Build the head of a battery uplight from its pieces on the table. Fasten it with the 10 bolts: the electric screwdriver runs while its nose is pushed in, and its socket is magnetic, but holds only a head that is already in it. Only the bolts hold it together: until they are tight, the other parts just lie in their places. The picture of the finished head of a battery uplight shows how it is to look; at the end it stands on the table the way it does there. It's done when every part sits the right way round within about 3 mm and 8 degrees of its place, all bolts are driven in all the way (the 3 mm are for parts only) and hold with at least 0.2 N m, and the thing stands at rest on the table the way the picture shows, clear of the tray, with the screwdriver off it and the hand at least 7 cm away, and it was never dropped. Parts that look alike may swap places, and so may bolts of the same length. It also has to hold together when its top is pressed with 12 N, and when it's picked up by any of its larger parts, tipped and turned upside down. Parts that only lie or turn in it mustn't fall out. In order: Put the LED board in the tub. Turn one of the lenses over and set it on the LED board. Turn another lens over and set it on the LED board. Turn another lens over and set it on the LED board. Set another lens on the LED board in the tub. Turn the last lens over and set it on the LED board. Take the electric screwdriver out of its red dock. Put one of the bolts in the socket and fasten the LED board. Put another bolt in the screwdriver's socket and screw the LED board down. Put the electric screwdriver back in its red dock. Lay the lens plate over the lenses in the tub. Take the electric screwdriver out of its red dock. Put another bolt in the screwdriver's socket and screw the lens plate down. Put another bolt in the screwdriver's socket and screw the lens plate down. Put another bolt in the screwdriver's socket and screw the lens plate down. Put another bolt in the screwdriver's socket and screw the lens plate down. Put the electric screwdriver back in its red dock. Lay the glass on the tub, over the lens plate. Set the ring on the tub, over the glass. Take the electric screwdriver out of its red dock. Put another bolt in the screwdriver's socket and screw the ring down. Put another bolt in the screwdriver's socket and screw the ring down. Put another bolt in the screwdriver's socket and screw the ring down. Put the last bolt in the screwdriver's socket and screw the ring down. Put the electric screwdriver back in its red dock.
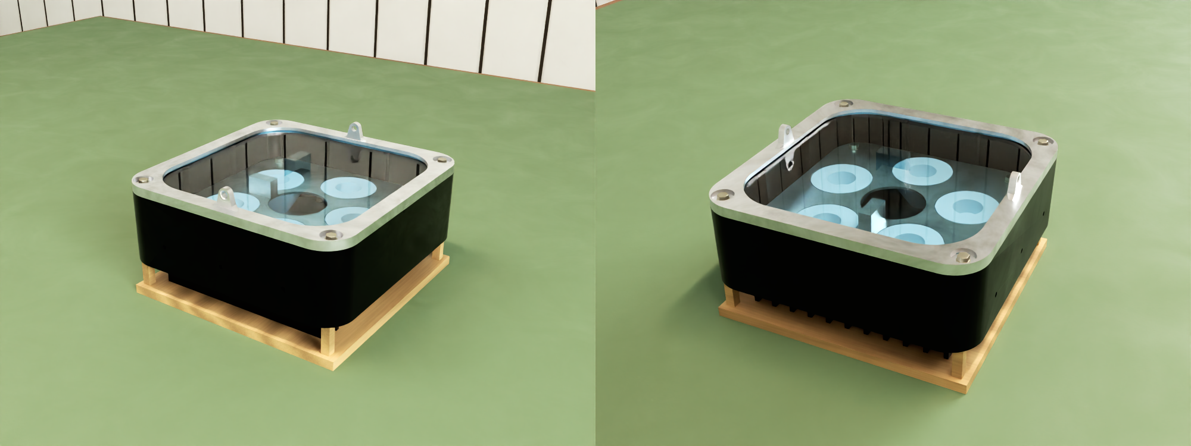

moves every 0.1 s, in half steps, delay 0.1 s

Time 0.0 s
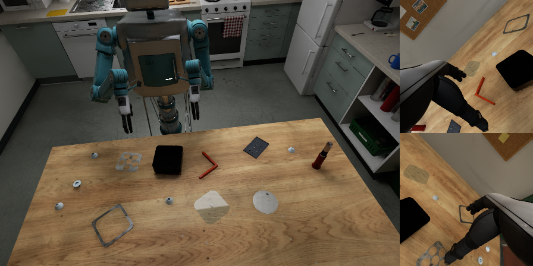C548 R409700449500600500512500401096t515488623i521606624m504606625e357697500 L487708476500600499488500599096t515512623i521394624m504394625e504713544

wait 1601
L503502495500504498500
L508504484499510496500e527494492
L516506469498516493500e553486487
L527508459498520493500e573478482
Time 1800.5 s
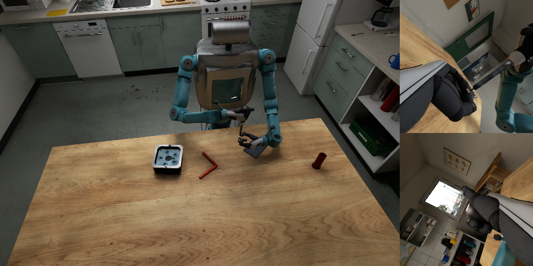C548 R561697473579471555559508420000t567595579i521531570m505532560e461744508 L548749464412484545545503589005t517467606i518438608m507457574e609754535

hold
L502502500
L500502500
hold
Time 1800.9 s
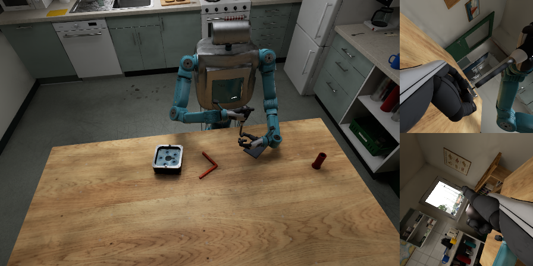C548 R561697473579471555559508420000t567595579i521531570m505532560e461744508 L548750464412484545545503589005t517467606i518438608m507457574e609754535

hold
hold
hold
hold
hold
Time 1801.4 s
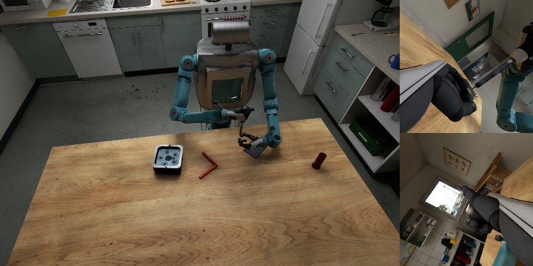C548 R561697473579471555559508420000t567595579i521531570m505532560e461744508 L548750464412484545545503589005t517467606i518438608m507457574e609754535

hold
hold
hold
hold
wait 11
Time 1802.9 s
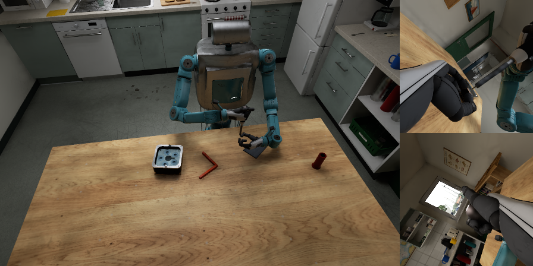C548 R561697473579471555559508420000t567595579i521531570m505532560e461744508 L548750464412484545545503589005t517467606i518438608m507457574e609754535

hold
hold
hold
hold
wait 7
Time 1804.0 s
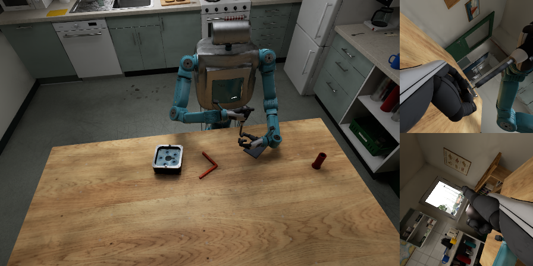C548 R561697473579471555559508420000t567595579i521531570m505532560e461744508 L548750464412484545545503589005t517467606i518438608m507457574e609754535

hold
hold
hold
hold
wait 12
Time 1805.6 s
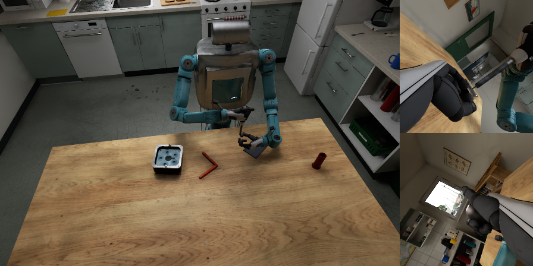C548 R561697473579471555559508420000t567595579i521531570m505532560e461744508 L548750464412484545545503589005t517467606i518438608m507457574e609754535

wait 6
R500492500 L500502500
R500482502 L500506500
R500474502 L502510500
R501466502 L504514501500500498500
R501468502 L516514502497498489500
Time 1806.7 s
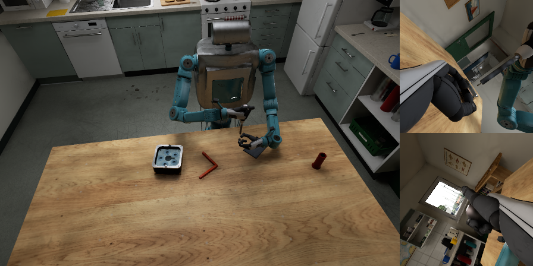C548 R561694473579471555559508420000t567595579i521531570m505532560e461743507 L548751464412484545545503589005t517467606i518438608m507457574e609754535

R500482500 L536508505489494477500
R500494500 L558498509484492465500
L573492513480490456500
R502498500 L581488515478488449500
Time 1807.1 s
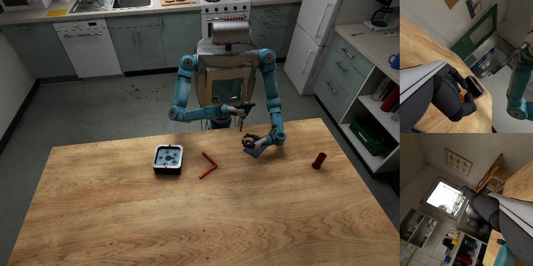C548 R561690473579471555559508420000t567595579i521531570m505532560e460740504 L556753465409502542542502591005t517467606i518438608m507457574e617753538

L581488515479488447500
R500498500 L579488512481490446500
L579488512481490446500
L579488514483488446500
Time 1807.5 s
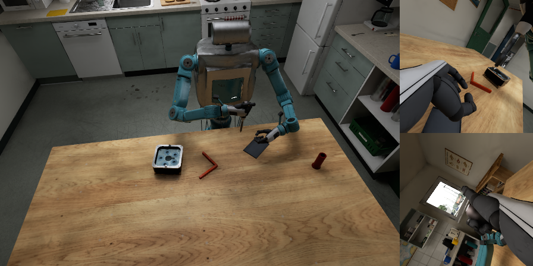C548 R561689473579471555559508420000t567595579i521531570m505532560e461740504 L573753467415543531534501594005t517467606i518438608m507457574e635747544

L578490516483488446500
L577490516485490445500
L575490515487490445500
L573490515488490443500
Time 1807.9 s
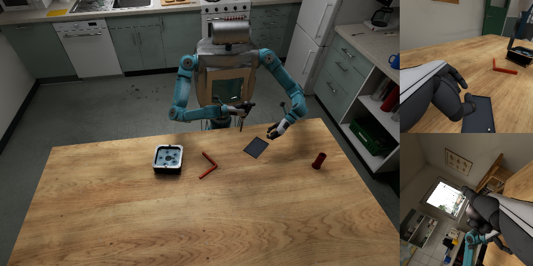C548 R561689473579471555559508420000t567595579i521531570m505532560e461740504 L592752470438577516527501596005t517467606i518438608m507457574e650738551

L574492517488490443500
L573492515489490446500
L569494512493490447500
L556496508495492455500
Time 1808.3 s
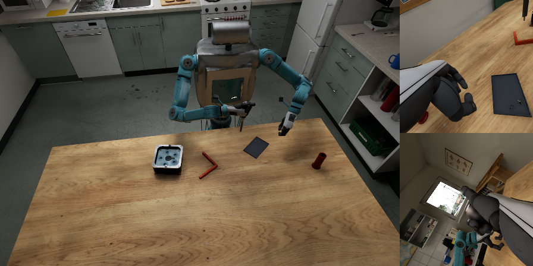C548 R561689473579471555559508420000t567595579i521531570m505532560e461740504 L609751472475597504519501598005t517467606i518438608m507457574e659727555

L540498506496494468500
L522500504498496483500
L508498500500498494500
hold
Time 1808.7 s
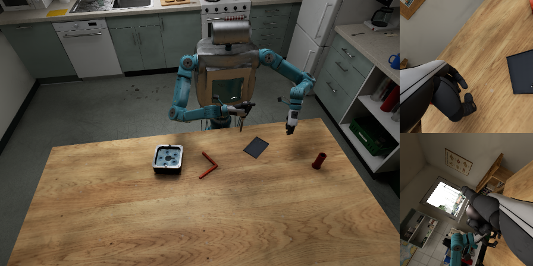C548 R561689473579471555559508420000t567595579i521531570m505532560e461740504 L619751473499600499514501599005t517467606i518438608m507457574e662723556

hold
hold
hold
B501499499
B505494491
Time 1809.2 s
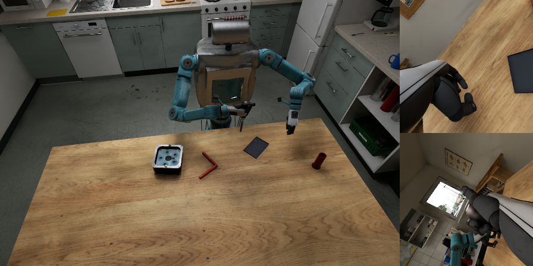C548 R561689473579471555559508420000t567595579i521531570m505532560e461740504 L620750473500600500514500599005t517467606i518438608m507457574e662723556

B513484476
B522473461
L495500497 B529464449
B533458440
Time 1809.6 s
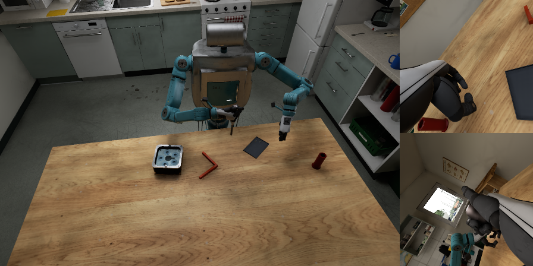C548 R544689463583471547552508415000t567595579i521531570m505532560e449740503 L602750458499600500523501597005t517467606i518438608m507457574e653723541

B535454435
B535453433
B534454436
B531459442
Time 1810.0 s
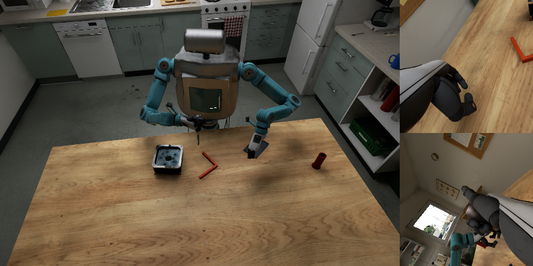C548 R499690446591471530533508406000t567595579i521531570m505532560e416740505 L555750430500600500542500591005t517467606i518438608m507457574e624723501

L501500502 B526467451
B520476464
B512485479
hold
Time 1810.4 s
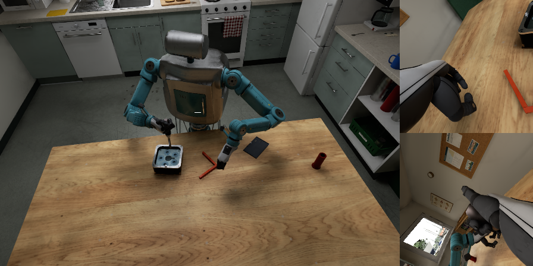C548 R467690440594471517520508402000t567595579i521531569m505532560e391740510 L521751416500600500554500584005t517467606i518438608m507457574e595723475

hold
hold
hold
hold
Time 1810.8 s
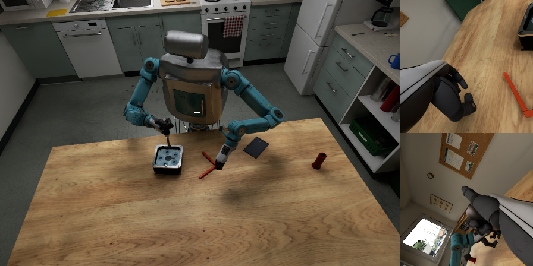C548 R468689441594471517520508402000t567595579i521531569m505532560e389740511 L520751416499600500554500584005t517467606i518438608m507457574e593723474

hold
hold
hold
hold
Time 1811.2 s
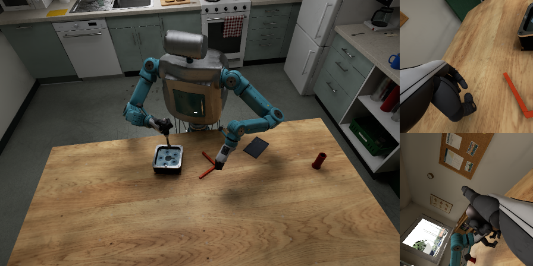C548 R467689441594471517520508402000t567595579i521531569m505532560e389740511 L520751416500600500554500584005t517467606i518438608m507457574e593723473

hold
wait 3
R496502499
R488510497
R473522491500496500500
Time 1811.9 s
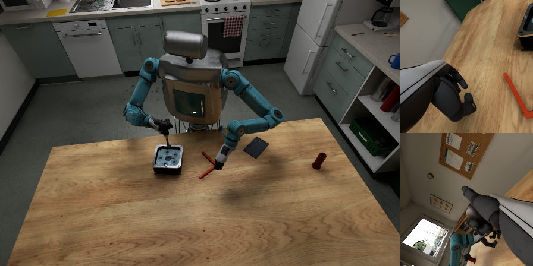C548 R466690440594471517520508402000t567595579i521531569m505532560e389740511 L520750416500600500554500584005t517467606i518438608m507457574e593723473

R456536485500494500500
R445546480500492500500
R438550478500492500500
R438550478500492500500
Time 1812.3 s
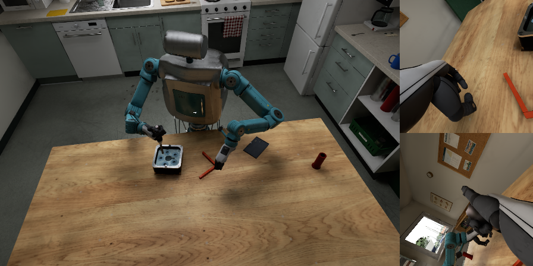C548 R456698437593471521524508403000t567595579i521531569m505532560e390743514 L520750416499600500554500584005t517467606i518438608m507457574e593723473

R439550480501492502500
R450548485501494502500
R465546491500496500500
R482540497
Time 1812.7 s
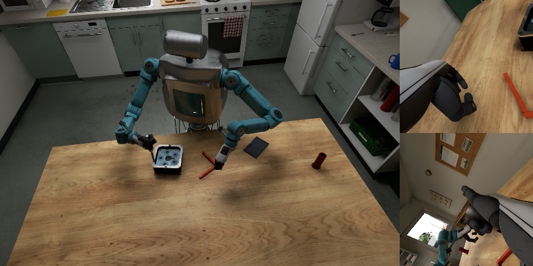C548 R444709434592470525529509405000t567595579i521531569m505532560e390743514 L520750416500600500554500584005t517467606i518438608m507457574e593723473

R494526499500498502500
R500512500
R500504500
hold
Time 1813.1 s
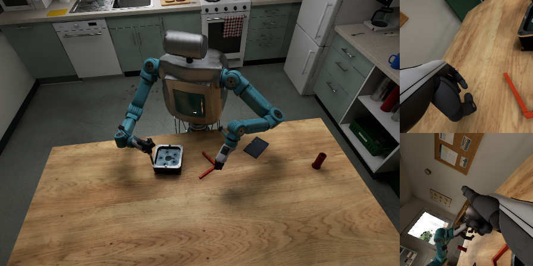C548 R442714433592470526530509405000t567595579i521531569m505532560e391744514 L520751416500600500554500584005t517467606i518438608m507457574e593723473

hold
hold
hold
hold
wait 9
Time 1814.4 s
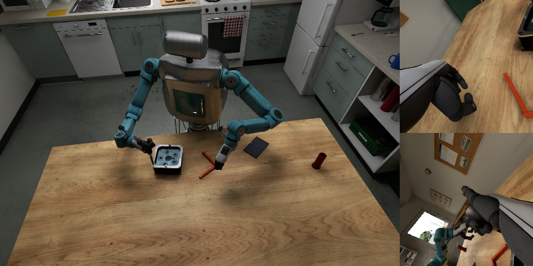C548 R442715433592471526530509405000t567595579i521531569m505532560e391744514 L520751416500600500554500584005t517467606i518438608m507457574e593723473

hold
hold
hold
hold
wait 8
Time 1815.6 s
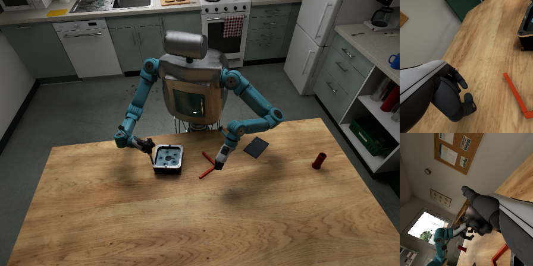C548 R442715433592470526530509405000t567595579i521531569m505532560e391744514 L520751416500600500554500584005t517467606i518438608m507457574e593723473

hold
hold
hold
hold
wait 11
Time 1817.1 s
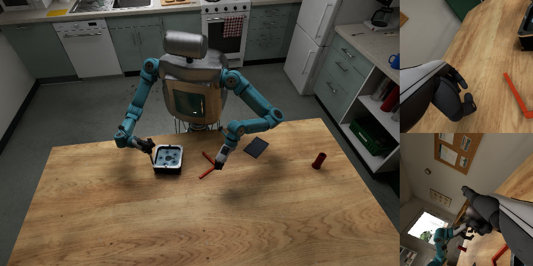C548 R442715433592471526530509405000t567595579i521531569m505532560e391744514 L520751416500600500554500584005t517467606i518438608m507457574e593723473

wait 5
R502502500
R502504499
R500506498
R500506498
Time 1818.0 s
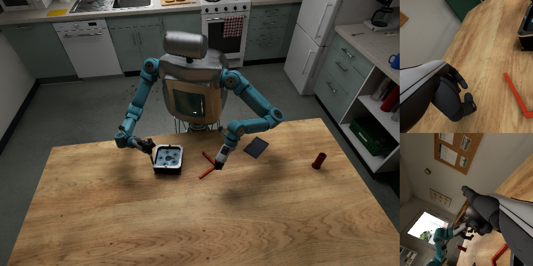C548 R443715433592471526530509405000t567595579i521531569m505532560e392744514 L520750416500600500554500584005t517467606i518438608m507457574e593723473

hold
R502502500
hold
hold
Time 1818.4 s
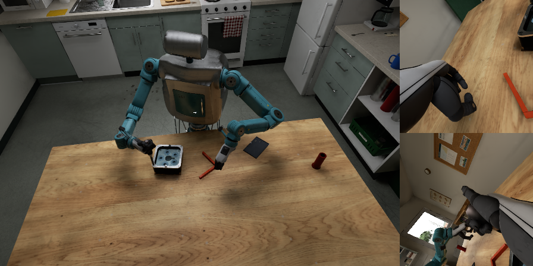C548 R443716433592470526530509405000t567595579i521531569m505532560e392744514 L520751416500600500554500584005t517467606i518438608m507457574e593723473

hold
R500500502
hold
R498500501
R498498500
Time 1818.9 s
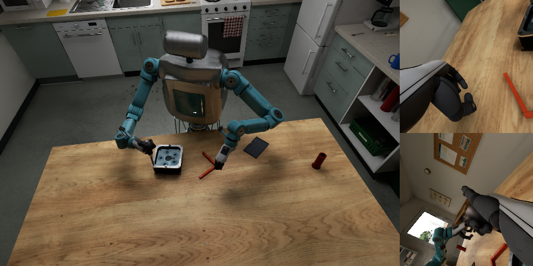C548 R443716433592471526530509405000t567595579i521531569m505532560e392745514 L520751416500600500554500584005t517467606i518438608m507457574e593723473

R499498498
hold
R502500500
hold
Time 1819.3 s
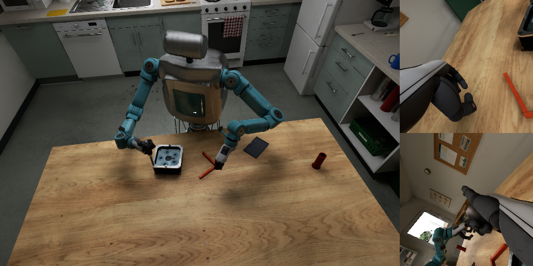C548 R442716433592470526530509405000t567595579i521531569m505532560e392744514 L520751416500600500554500584005t517467606i518438608m507457574e593723473

R502502500
R500502500
hold
hold
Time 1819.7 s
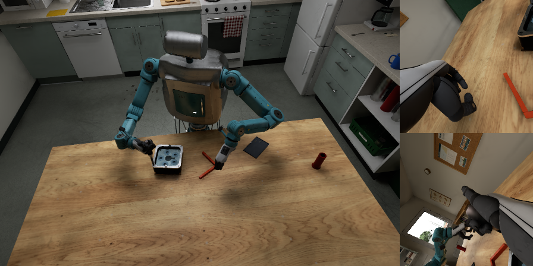C548 R443717433592470526530509405000t567595579i521531569m505532560e392745514 L520751416500600500554500584005t517467606i518438608m507457574e593723473

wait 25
R500500500
R502502500
R502504500
hold
hold
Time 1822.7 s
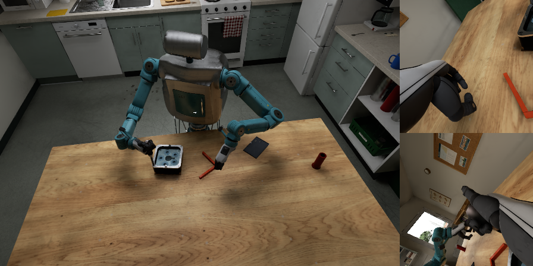C548 R443717433592471526530509405000t567595579i521531569m505532560e392745514 L520751416500600500554500584005t517467606i518438608m507457574e593723473

hold
R498500500
hold
R500500500
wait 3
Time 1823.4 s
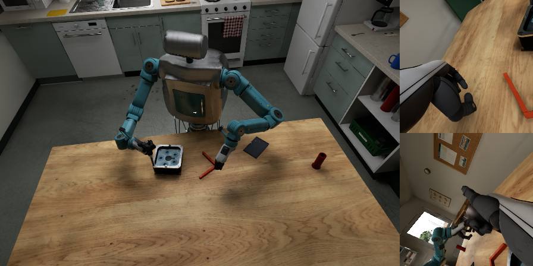C548 R443718433592471526530509405000t567595579i521531569m505532560e392745514 L520751416500600500554500584005t517467606i518438608m507457574e593723473

hold
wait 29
R500502502
hold
R502504500
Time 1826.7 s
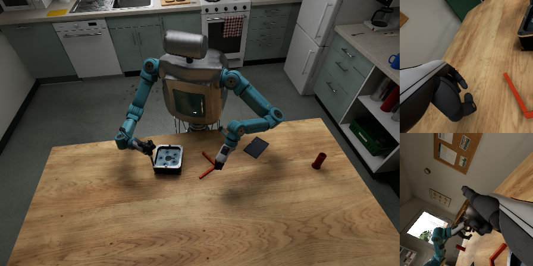C548 R443718433592471526530509405000t567595579i521531569m505532560e392745514 L520750416500600500554500584005t517467606i518438608m507457574e593723473

hold
R502506500
R500506500
R500508500
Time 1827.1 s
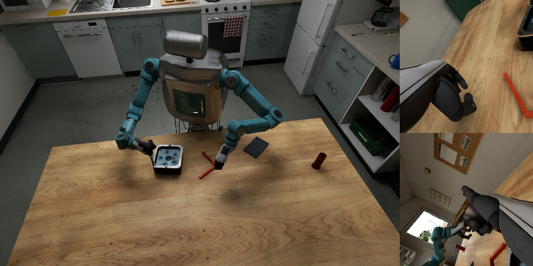C548 R443718433592471526530509405000t567595579i521531569m505532560e392745514 L520750416500600500554500584005t517467606i518438608m507457574e593723473

R500510500
R502510499
R502510499
hold
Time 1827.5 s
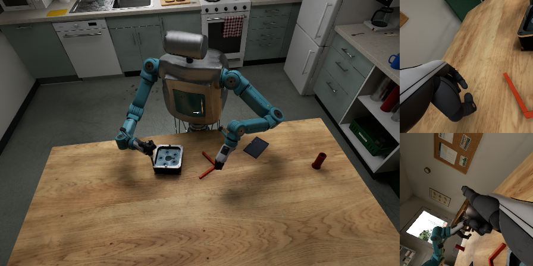C548 R443719433592472527530508405000t567595579i521531569m505532560e393745514 L520750416500600500554500584005t517467606i518438608m507457574e593723473

R500510500
hold
hold
R499508498
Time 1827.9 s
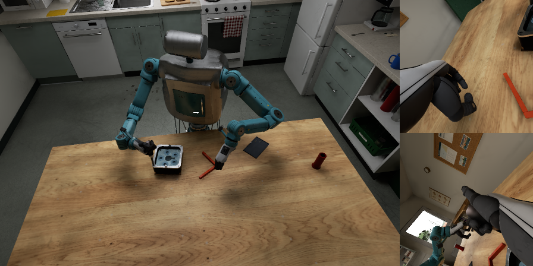C548 R443719434592472527530508405000t567595579i521531569m505532560e393745514 L520750416499600500554500584005t517467606i518438608m507457574e593723473

hold
hold
hold
hold
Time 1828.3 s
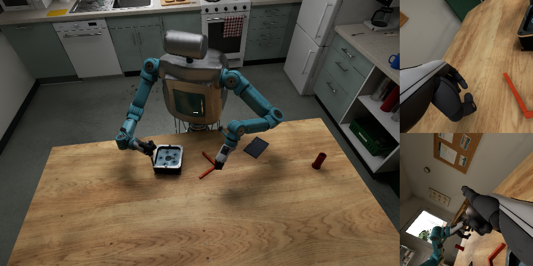C548 R443719433592472527530509405000t567595579i521531569m505532560e393745514 L520750416499600500554500584005t517467606i518438608m507457574e593723473

hold
hold
hold
R500508500
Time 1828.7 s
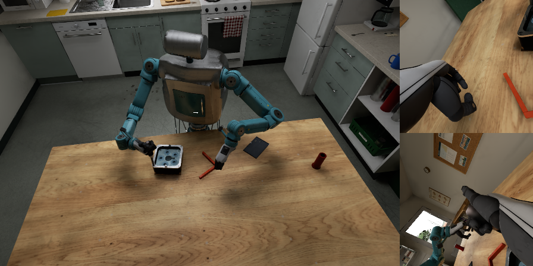C548 R443719433592472527530509405000t567595579i521531569m505532560e393745514 L520750416499600500554500584005t517467606i518438608m507457574e593723473

hold
R498508500
hold
hold
